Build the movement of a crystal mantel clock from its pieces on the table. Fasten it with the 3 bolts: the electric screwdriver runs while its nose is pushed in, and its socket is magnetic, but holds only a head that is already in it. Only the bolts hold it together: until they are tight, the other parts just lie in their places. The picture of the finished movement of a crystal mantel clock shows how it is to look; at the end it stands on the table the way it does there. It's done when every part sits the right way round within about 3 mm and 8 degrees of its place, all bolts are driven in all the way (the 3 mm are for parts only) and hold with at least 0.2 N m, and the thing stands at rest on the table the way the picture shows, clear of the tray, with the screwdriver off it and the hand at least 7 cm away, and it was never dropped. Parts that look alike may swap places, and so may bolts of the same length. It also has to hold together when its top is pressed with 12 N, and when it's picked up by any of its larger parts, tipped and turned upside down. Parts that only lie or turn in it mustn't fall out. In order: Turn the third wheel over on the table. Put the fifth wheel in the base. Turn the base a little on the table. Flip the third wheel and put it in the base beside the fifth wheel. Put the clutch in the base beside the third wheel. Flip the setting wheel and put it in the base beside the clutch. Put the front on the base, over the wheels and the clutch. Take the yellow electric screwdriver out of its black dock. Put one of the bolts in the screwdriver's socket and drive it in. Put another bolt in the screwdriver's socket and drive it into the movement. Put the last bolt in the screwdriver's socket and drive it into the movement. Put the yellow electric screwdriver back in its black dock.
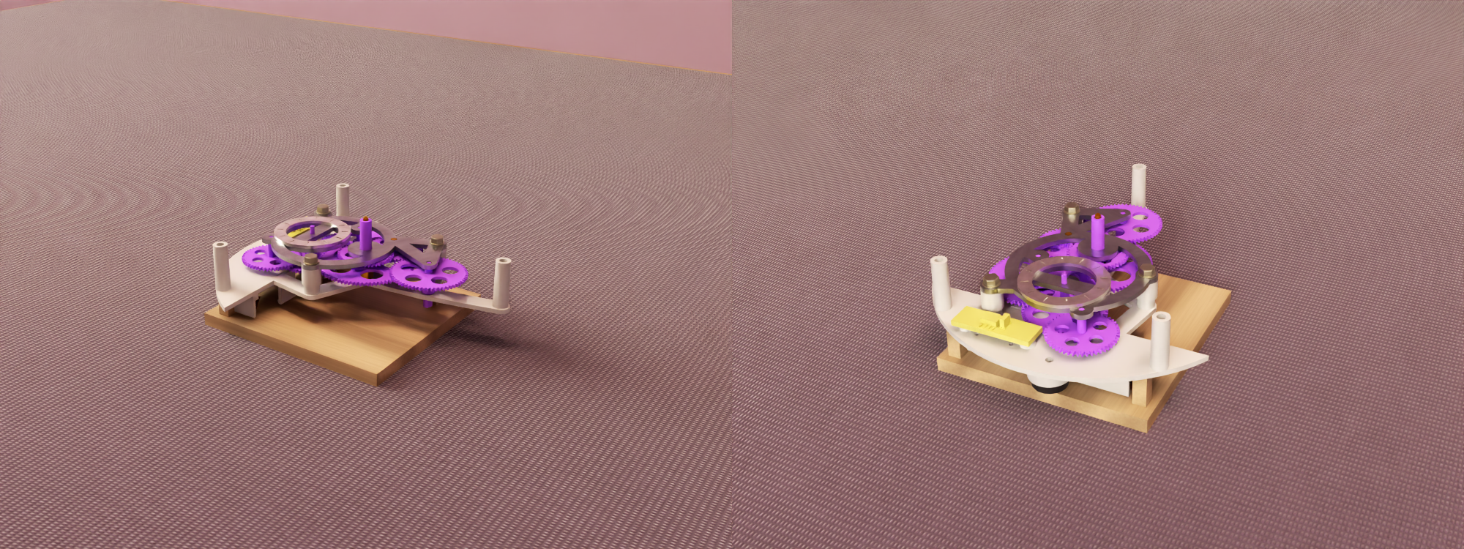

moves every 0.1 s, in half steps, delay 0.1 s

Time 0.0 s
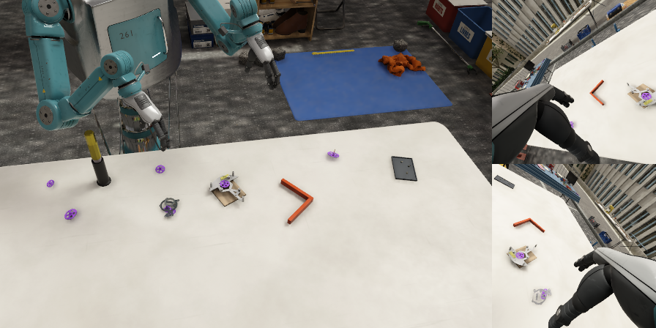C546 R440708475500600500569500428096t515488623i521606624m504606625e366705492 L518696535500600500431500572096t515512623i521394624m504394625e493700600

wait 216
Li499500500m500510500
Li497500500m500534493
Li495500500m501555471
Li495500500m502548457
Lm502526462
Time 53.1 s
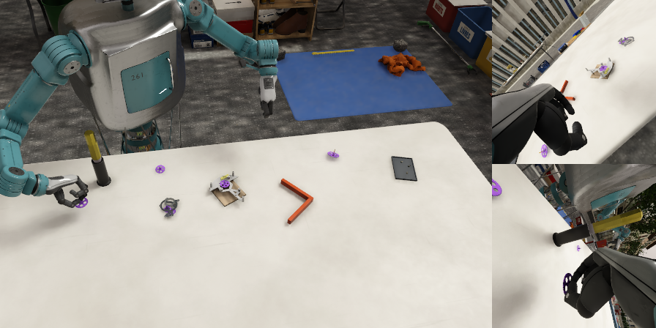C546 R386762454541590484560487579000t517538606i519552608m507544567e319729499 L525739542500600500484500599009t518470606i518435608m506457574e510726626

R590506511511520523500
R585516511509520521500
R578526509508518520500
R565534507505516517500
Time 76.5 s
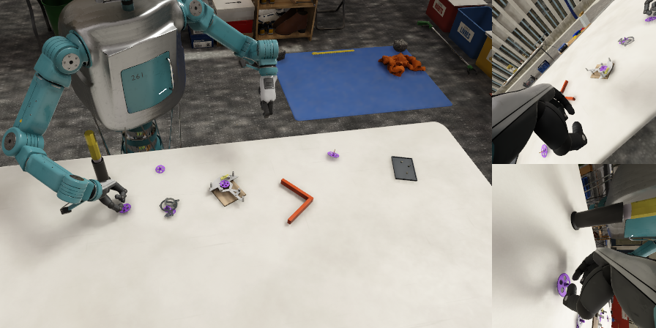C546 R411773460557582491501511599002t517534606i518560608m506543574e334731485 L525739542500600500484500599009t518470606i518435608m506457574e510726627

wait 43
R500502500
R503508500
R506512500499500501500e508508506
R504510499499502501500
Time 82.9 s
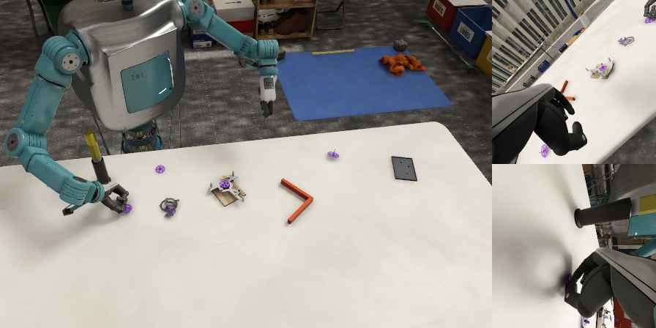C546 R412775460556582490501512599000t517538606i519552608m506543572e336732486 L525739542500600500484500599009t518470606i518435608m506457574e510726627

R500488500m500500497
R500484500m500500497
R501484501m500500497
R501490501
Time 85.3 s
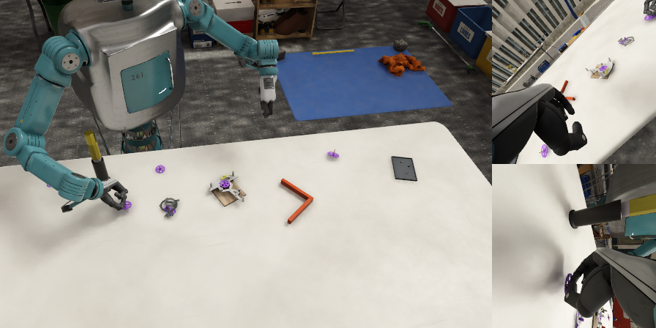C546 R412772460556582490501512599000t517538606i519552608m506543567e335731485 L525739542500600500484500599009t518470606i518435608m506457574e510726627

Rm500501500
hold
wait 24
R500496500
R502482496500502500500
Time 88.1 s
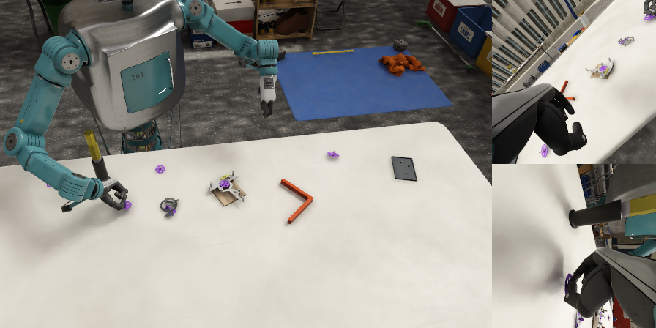C546 R412772460556582490501512599000t517538606i519552608m506544567e335731485 L525739542500600500484500599009t518470606i518435608m506457574e510726627

R507464493500508500500
R519440488500518503500
R527422482501528504500
R529418478503534503500
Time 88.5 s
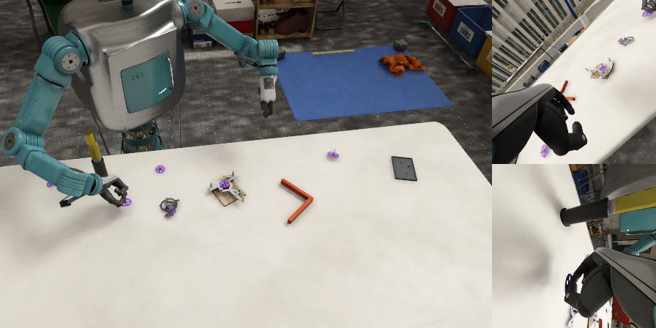C546 R415762458554583485510512599000t517538606i519552608m506544567e336729482 L525739542500600500484500599009t518470606i518435608m506457574e510726627

R527424479501536501500
R527428479500536500500
R527430479500536500500
R526430481500538500500e520492481
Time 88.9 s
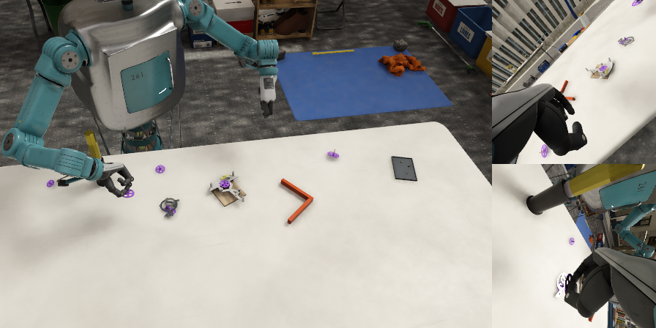C546 R420746453547584472536511593000t517538606i519552608m506544567e339726478 L525739542500600500484500599009t518470606i518435608m506457574e510726627

R525430479499538499500
R526426478499536496500
R526426478499532496500
R523436481497526497500
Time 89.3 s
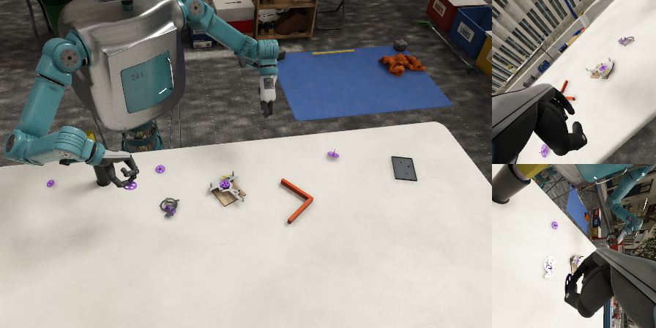C546 R426730448539583460559511580000t517538606i519552609m506544567e344723472 L525739542500600500484500599009t518470606i518435608m506457574e510726627

R519450485497520497500
R512464489497512497500
R507476493499508499500
R503488497
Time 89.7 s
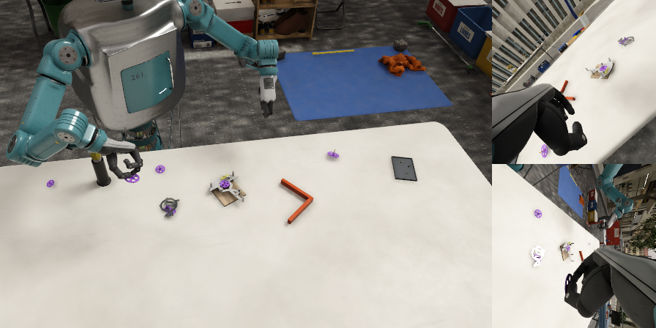C546 R429720445534582454569512571000t517538606i519552609m506544567e347720469 L525739542500600500484500599009t518470606i518435608m506457574e510726627

R501496499
hold
Ri501497498
hold
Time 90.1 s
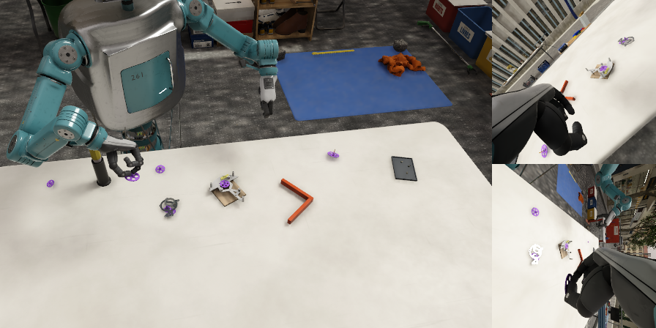C546 R429719445534582453570511570000t517538606i519552608m506544567e348720468 L525739542500600500484500599009t518470606i518435608m506457574e510726627

Rt500502499
hold
hold
Rt500503499i500497498
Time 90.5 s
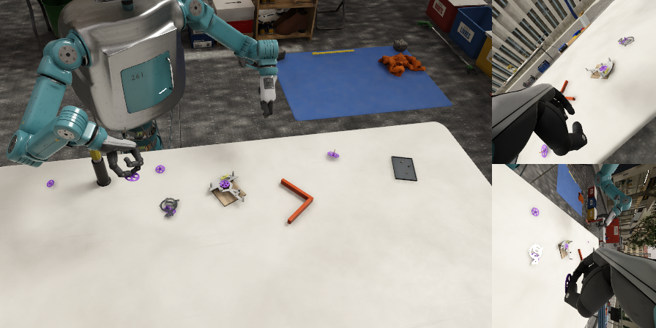C546 R429719445534582453570511570000t517538606i520552608m506544567e348720468 L525739542500600500484500599009t518470606i518435608m506457574e510726627

hold
hold
hold
hold
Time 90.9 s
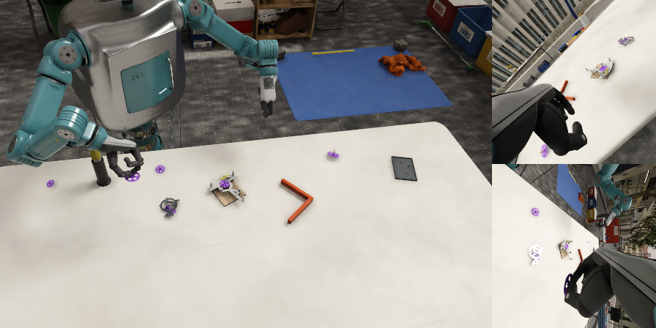C546 R429719445534582453570511570000t517538607i519552608m506544567e348720468 L525739542500600500484500599009t518470606i518435608m506457574e510726627

Rt501503498
hold
hold
hold
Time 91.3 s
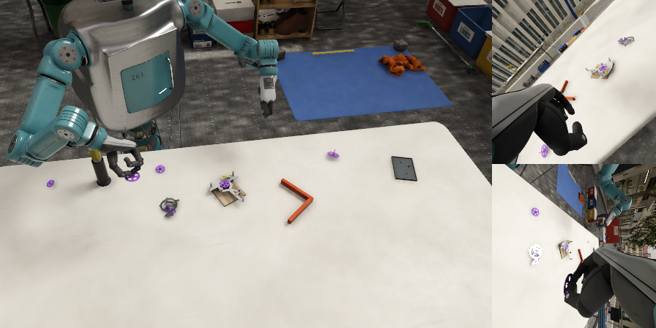C546 R429719445534582453570511570000t517538607i519552608m506544567e348720468 L525739542500600500484500599009t518470606i518435608m506457574e510726627

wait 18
Rt501504498
hold
Ri500498499
hold
hold
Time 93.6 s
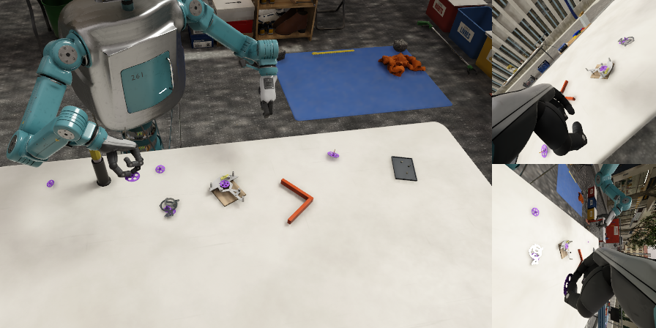C546 R429719445534582453570511570000t517538607i519552608m506544567e348720468 L525739542500600500484500599009t518470606i518435608m506457574e510726627

hold
hold
hold
hold
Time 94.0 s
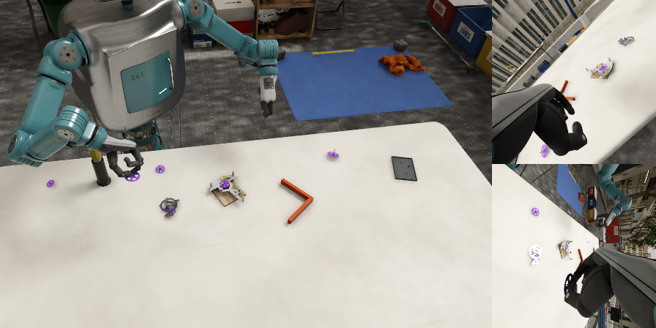C546 R429719445534582453570511570000t517538606i519552608m506544567e348720468 L525739542500600500484500599009t518470606i518435608m506457574e510726627

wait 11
B500501499
B500506493
B501516482
B503526471
B504535461
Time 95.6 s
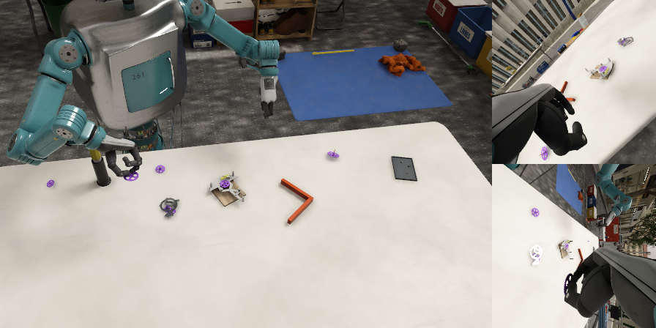C546 R427719446532582452573511568000t517538606i519552608m506544567e347720475 L527739540500600500488500599009t518470606i518435608m506457574e517726625

B504543451
B505550443
B507556436
B508561431
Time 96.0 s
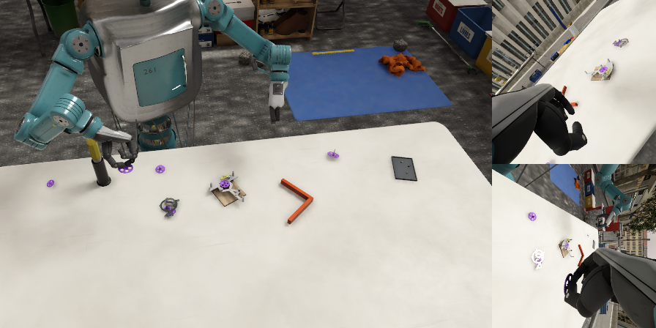C546 R421719455524581447582511555000t517538606i519552608m506544567e346720498 L535739532500600500504500600009t518470606i518435608m506457574e539726616

B508564427
R500500500 B509566425
B509566425
B509565426
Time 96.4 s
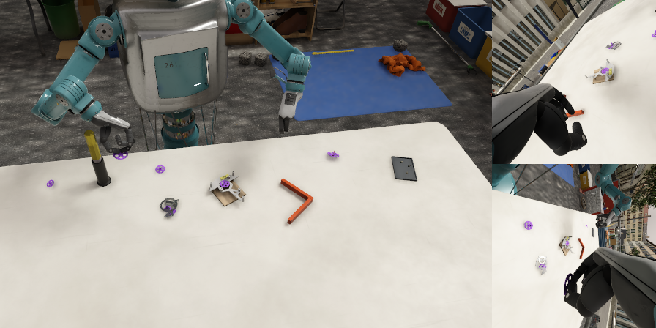C546 R415719469512581443593511535000t517538606i519552608m506544567e352720528 L543739518500600500527500596009t518470606i518435608m506457574e567726599

B508562429
B507558433
B506553440
B506546447
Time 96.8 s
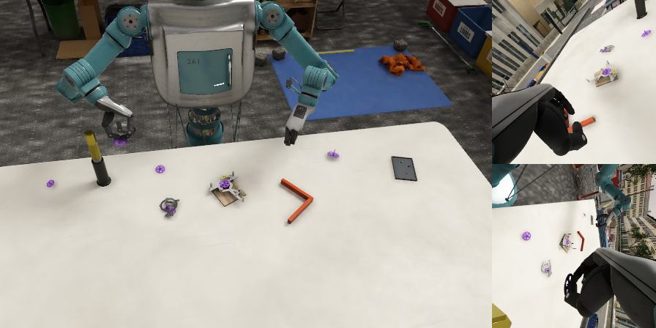C546 R413719483499581442598511515000t517538606i519552608m506544567e363720553 L548739503500600500547500588009t518470606i518435608m506457574e588726578

B505539456
B503530465
B501521476
B500511487
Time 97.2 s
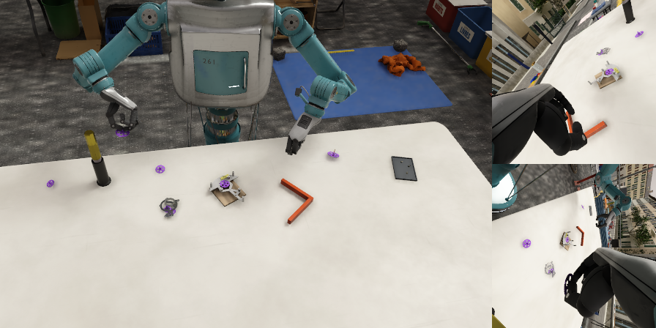C546 R413719491492582443599511502000t517538606i519552608m506544567e371720566 L550739494500600500558500582009t518470606i518435608m506457574e597726565

hold
hold
Rt500503498
hold
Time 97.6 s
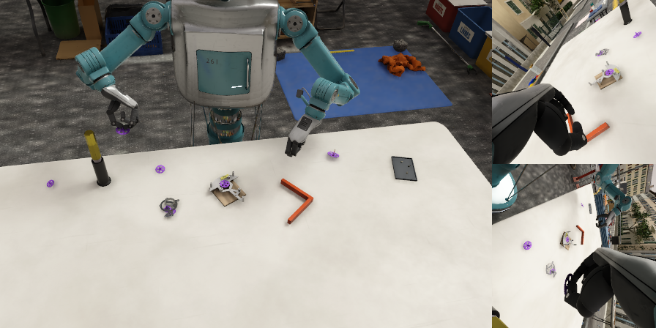C546 R412719492491582443599511501000t517538606i519552608m506544567e371720566 L549739493500600500559500581009t518470606i518435608m506457574e598726564

hold
hold
hold
hold
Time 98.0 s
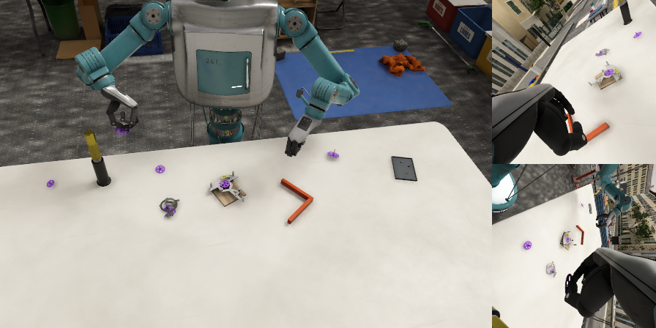C546 R412719492491582443599511501000t517538606i519552608m506544567e371720566 L549739493500600500559500581009t518470606i518435608m506457574e598726564

Ri501497498
hold
hold
hold
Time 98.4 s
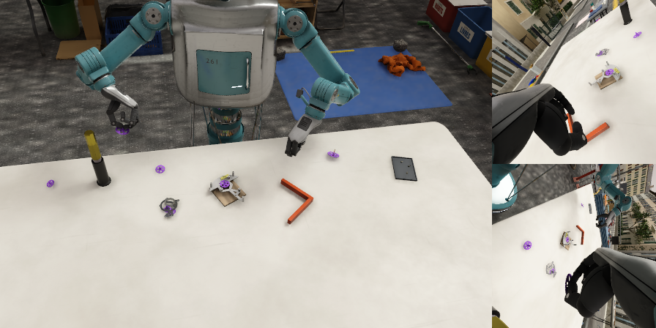C546 R412719492491582443599511501000t517538606i520552608m506544567e371720566 L549739493500600500559500581009t518470606i518435608m506457574e598726564

hold
Ri500497499
hold
hold
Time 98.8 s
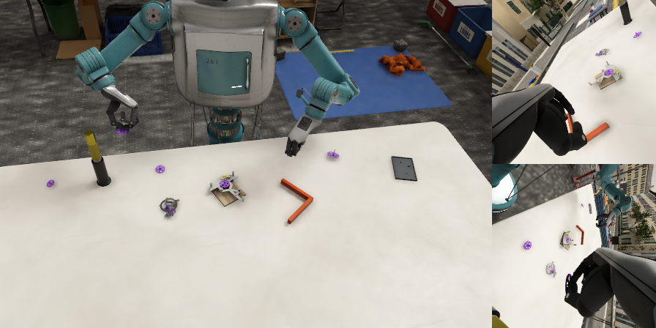C546 R412719492491582443599511501000t517538606i519552608m506544567e371720566 L549739493500600500559500581009t518470606i518435608m506457574e598726564

hold
hold
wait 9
Ri501497498
hold
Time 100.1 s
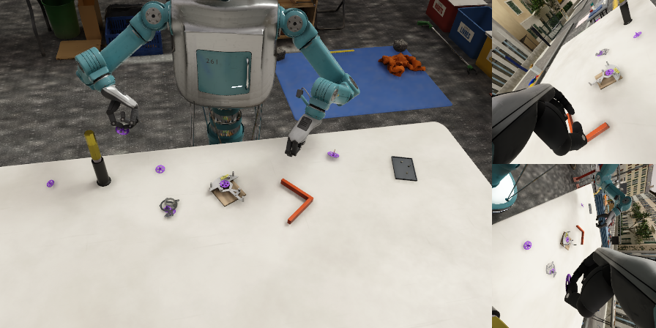C546 R413719492491582443599511501000t517538606i519552609m506544567e371720566 L549739493500600500559500581009t518470606i518435608m506457574e598726564

hold
Rt501503499
hold
hold
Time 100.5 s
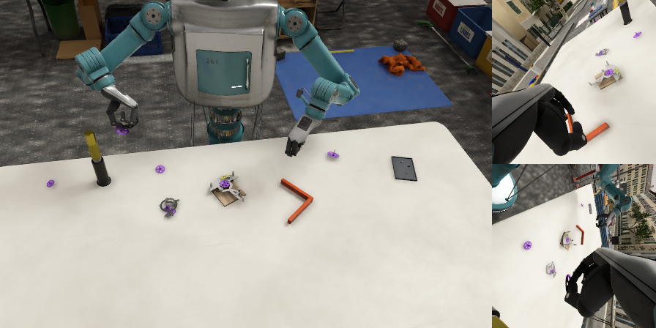C546 R412719492491582443599511501000t517539606i520552608m506544567e371720566 L549739493500600500559500581009t518470606i518435608m506457574e598726564

hold
hold
hold
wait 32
Rt502503499
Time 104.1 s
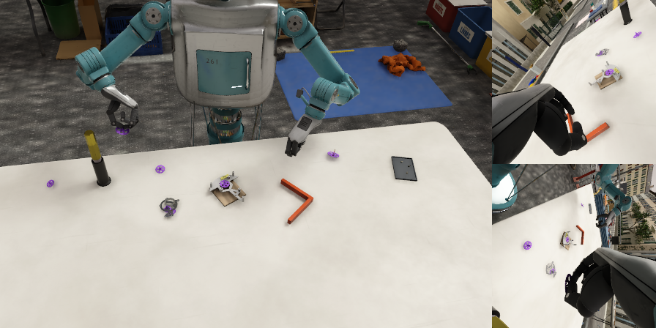C546 R412719492491582443599511501000t517539606i520552608m506544567e371720566 L549739493500600500559500581009t518470606i518435608m506457574e598726564

hold
hold
hold
Rt500503498
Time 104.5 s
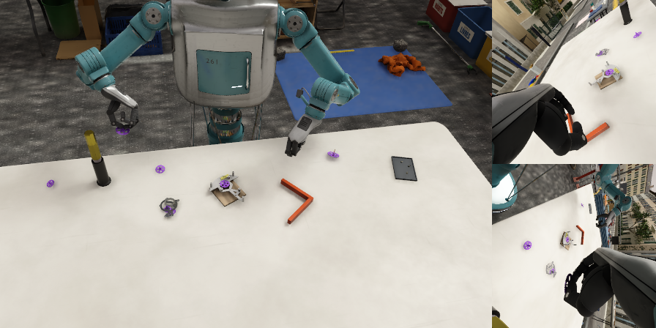C546 R413719492491582443599511501000t518539607i520552608m506544567e371720566 L549739493500600500559500581009t518470606i518435608m506457574e598726564

hold
hold
Ri500497498
hold
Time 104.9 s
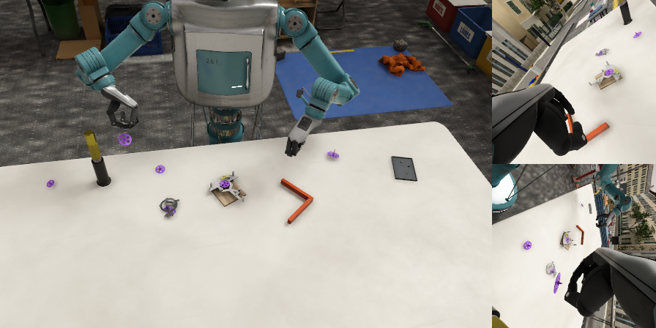C546 R413719492491582443599511501000t518540606i520551608m506544567e371720566 L549739493500600500559500581009t518470606i518435608m506457574e598726564

hold
hold
hold
hold
